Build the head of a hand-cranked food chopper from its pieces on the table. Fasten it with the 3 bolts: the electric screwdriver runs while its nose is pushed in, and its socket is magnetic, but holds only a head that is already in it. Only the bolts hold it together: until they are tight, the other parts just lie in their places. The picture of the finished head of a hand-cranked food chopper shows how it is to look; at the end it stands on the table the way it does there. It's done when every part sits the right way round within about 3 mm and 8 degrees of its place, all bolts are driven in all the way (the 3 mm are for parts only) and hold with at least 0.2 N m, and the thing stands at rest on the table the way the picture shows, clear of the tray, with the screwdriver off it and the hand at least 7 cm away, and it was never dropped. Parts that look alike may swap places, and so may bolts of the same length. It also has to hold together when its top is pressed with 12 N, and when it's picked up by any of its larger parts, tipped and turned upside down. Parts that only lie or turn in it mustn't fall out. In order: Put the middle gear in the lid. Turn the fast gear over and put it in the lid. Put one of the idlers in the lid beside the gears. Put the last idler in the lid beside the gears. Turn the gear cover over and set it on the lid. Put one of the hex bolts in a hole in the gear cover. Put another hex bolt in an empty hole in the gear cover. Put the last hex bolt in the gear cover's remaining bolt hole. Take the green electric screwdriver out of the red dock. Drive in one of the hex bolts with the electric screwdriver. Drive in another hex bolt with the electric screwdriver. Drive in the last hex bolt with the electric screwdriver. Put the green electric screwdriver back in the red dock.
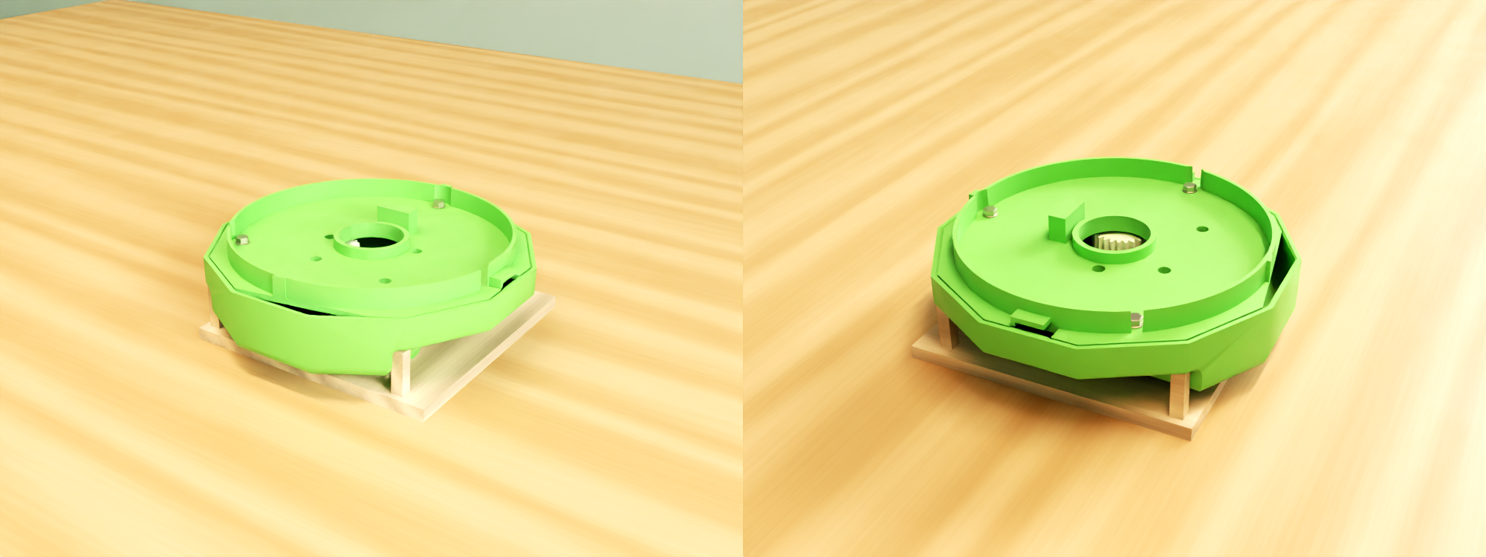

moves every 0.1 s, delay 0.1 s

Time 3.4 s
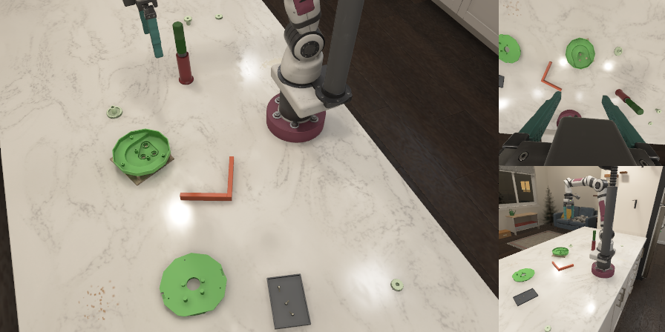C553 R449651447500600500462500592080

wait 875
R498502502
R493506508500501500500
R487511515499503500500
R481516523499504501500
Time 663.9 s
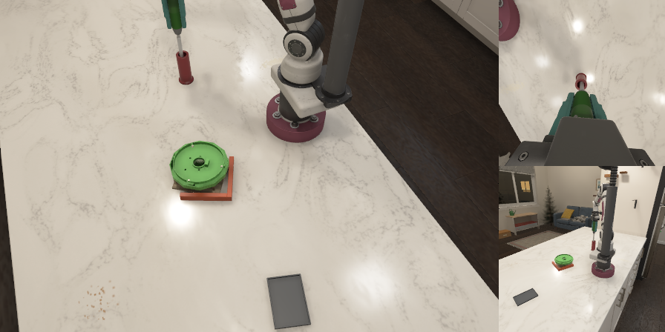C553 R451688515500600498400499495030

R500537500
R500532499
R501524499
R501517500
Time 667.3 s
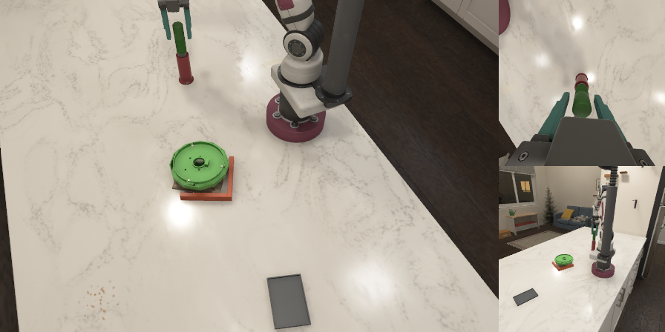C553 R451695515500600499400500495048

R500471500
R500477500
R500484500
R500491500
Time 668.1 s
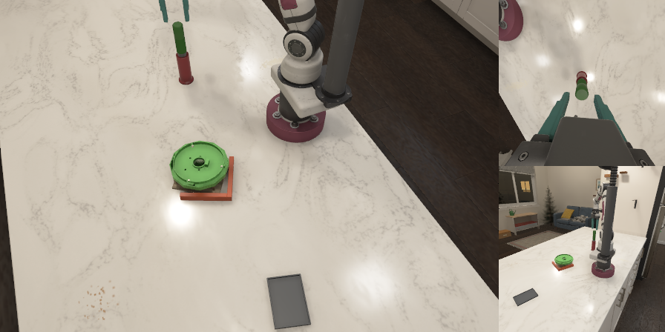C553 R451682516500600499400500495048

hold
hold
hold
hold
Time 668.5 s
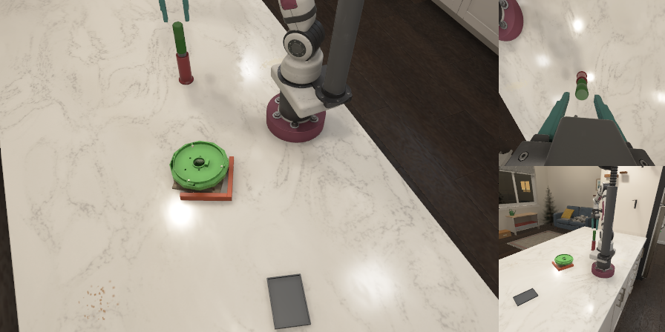C553 R451682516500600499400500495048

hold
hold
hold
hold
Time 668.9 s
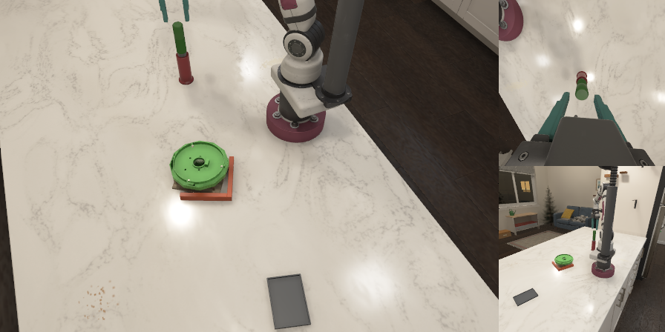C553 R451682516500600499400500495048

done
